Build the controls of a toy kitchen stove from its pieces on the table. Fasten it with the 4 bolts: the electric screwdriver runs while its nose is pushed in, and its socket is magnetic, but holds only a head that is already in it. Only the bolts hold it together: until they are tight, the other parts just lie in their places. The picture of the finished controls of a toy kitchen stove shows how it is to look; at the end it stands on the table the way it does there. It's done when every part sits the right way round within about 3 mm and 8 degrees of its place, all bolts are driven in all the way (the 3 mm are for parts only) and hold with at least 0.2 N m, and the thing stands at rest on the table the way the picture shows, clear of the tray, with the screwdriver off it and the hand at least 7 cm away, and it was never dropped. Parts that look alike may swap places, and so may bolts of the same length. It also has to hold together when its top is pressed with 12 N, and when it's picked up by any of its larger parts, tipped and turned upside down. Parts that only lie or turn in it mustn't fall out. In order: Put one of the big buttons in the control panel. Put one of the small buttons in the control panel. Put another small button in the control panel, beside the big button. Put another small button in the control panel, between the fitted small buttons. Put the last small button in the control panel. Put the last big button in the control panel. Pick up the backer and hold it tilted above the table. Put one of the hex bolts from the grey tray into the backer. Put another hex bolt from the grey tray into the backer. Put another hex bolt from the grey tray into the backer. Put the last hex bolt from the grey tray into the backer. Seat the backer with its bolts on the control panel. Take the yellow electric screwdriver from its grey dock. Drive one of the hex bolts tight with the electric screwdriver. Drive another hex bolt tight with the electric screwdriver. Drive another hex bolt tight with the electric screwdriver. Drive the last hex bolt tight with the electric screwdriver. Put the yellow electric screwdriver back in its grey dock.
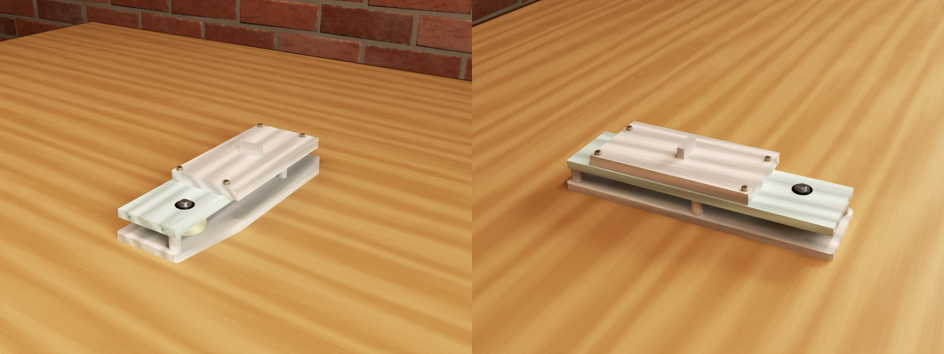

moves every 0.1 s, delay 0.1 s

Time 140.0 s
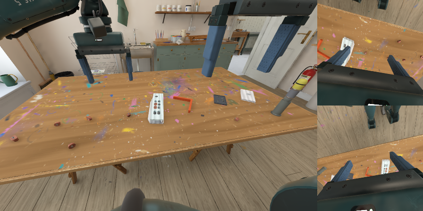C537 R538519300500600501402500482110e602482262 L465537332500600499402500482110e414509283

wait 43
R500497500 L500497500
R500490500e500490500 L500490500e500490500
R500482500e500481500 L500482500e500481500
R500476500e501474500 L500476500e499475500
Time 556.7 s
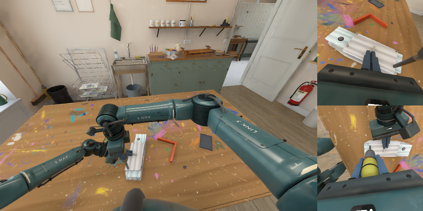C537 R463614313501600501479499598034e538554316 L464647333580556520523501403003e394586259

R500505501
hold
hold
hold
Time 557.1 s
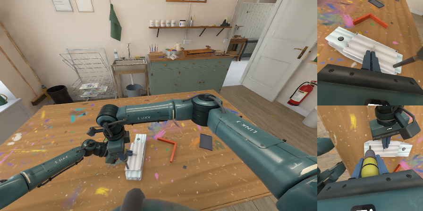C537 R464614313500600501479499598034e538554316 L464647333580556520523501403003e394586260

hold
hold
R499504500
hold
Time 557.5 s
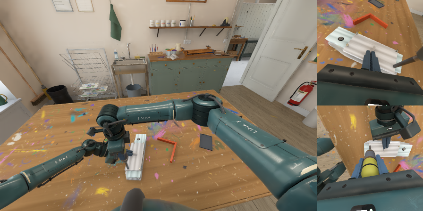C537 R464614313500600501479499598034e538554316 L464647333580556520523501403003e394586260

hold
hold
R500505501
hold
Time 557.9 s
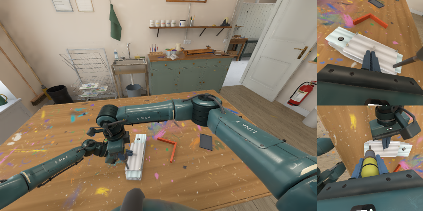C537 R463614313501600501479499598034e538555316 L464647333580556520523501403003e394586259

R500504500
hold
hold
R499504501
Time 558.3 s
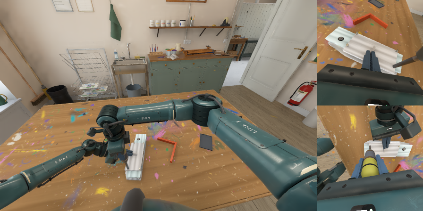C537 R464615313500600501478499598034e538555316 L464647333580556520523501403003e394586259

hold
hold
R500505500
hold
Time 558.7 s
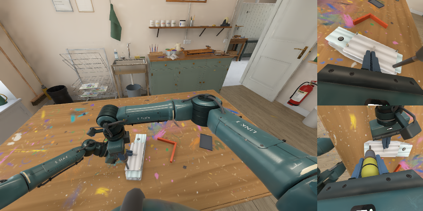C537 R463615313501600501479499598034e538555316 L464647333580556520523501403003e394586259

hold
hold
hold
hold
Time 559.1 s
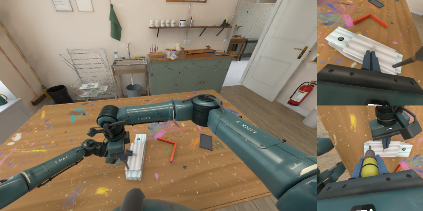C537 R464615313500600501479499598034e538555316 L464647333580556520523501403003e394586259

hold
hold
hold
hold
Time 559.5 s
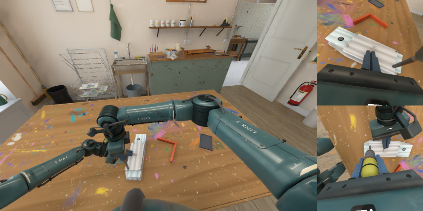C537 R464615313500600501479499598034e538555316 L464647333580556520523501403003e394586259

hold
hold
Re499493501
hold
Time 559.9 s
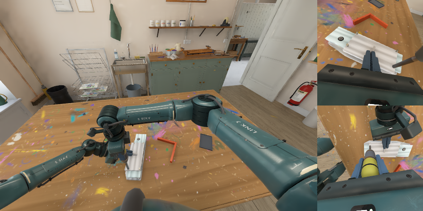C537 R464615313500600501478499598034e538554316 L464647333580556520523501403003e394586259

R499504500
hold
hold
hold
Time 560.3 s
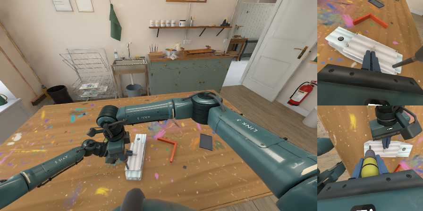C537 R463615313500600501478499598034e538553316 L464647333580556520523501403003e394586259

hold
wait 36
R500503501
R500498501
R500491500
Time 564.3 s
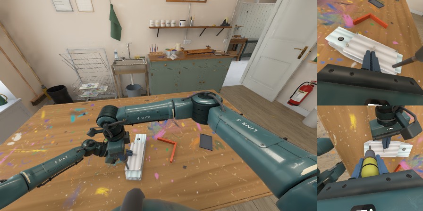C537 R464615313500600501478499598034e538552316 L464647333580556520523501403003e394586259

R501484500
R504476500
R513479500
R521486499
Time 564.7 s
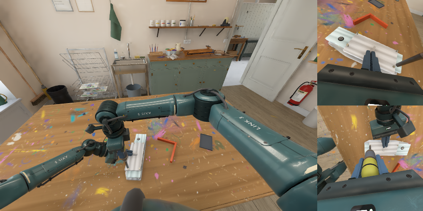C537 R465608313500600501478499598034e541548317 L464647333581556520523501403003e394586259

R524494499
R523498500
R519502501
R515505501
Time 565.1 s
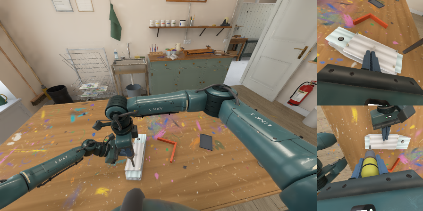C537 R474605313500600501479499598034e550548319 L464647333581556520523501403003e394586259

R509508501
R504510500
R501509500
R499506500
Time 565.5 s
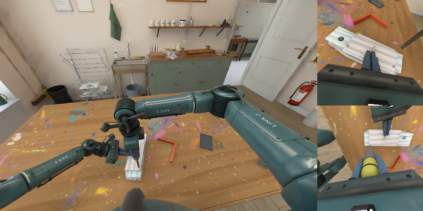C537 R478608313500600501479499598034e552549319 L464647333580556520523501403003e394586259

hold
hold
hold
hold
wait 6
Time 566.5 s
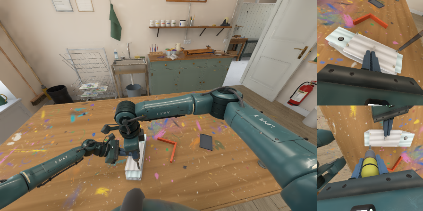C537 R478610313500600501478499598034e552550319 L464647333581556520523501403003e394586259

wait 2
R500500501
hold
R500501501
R500504501
R500508502
R500509503
R499508503
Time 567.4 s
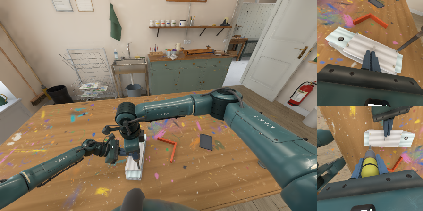C537 R478612313500600501478499598034e552551319 L464647333580556520523501403003e394586259

R499506501
R499504499
hold
R499504497
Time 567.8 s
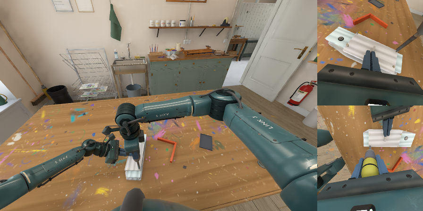C537 R478613314501600502479499598034e552551319 L464647333580556520523501403003e394586259

R500504498
R500504498
R502504501
hold
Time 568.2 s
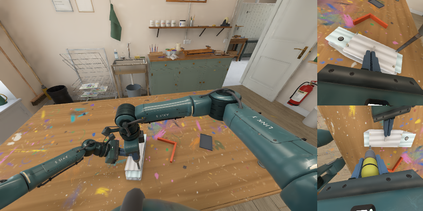C537 R478613313500600502479498598034e553551319 L464647333581556520523501403003e394586260

R501505501
R499504502
R499504502
R499505501
